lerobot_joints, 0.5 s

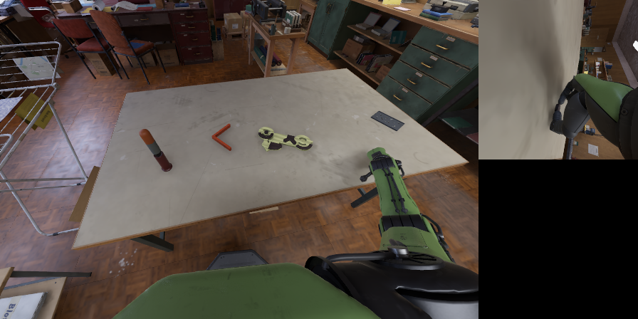R joints 17 47 51 -27 -14, 496 -715 764, -4 -80 -60, 100 -4 0, 8, tips 17 31 106, 18 63 107, 6 45 63, -10 43 56. Torso joints 638. Base. Head -5 54. Camera 123 -6 1384, 59 -5 -81, -9 -100 0
{"j1.pos": 17.0, "j2.pos": 46.6, "j3.pos": 50.6, "j4.pos": -26.6, "j5.pos": -13.5, "grip.pos": 9, "thumb_x.pos": 17.5, "thumb_y.pos": 30.6, "thumb_z.pos": 106.5, "index_x.pos": 18.3, "index_y.pos": 63.1, "index_z.pos": 107.5, "middle_x.pos": 6.2, "middle_y.pos": 44.9, "middle_z.pos": 62.8, "ring_x.pos": -10.0, "ring_y.pos": 43.4, "ring_z.pos": 55.8, "t1.pos": 638.1, "forward.pos": 0.0, "left.pos": 0.0, "turn_left.pos": 0.0, "pan.pos": -4.9, "tilt.pos": 53.9}

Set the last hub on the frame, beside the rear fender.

{"j1.pos": 16.8, "j2.pos": 46.6, "j3.pos": 50.6, "j4.pos": -26.1, "j5.pos": -13.0, "grip.pos": 0, "thumb_x.pos": 18.6, "thumb_y.pos": 36.5, "thumb_z.pos": 104.0, "index_x.pos": 19.2, "index_y.pos": 57.3, "index_z.pos": 105.1, "middle_x.pos": 6.2, "middle_y.pos": 45.0, "middle_z.pos": 62.9, "ring_x.pos": -10.8, "ring_y.pos": 42.8, "ring_z.pos": 55.3, "t1.pos": 638.1, "forward.pos": 0.0, "left.pos": 0.0, "turn_left.pos": 0.0, "pan.pos": -5.0, "tilt.pos": 53.9}
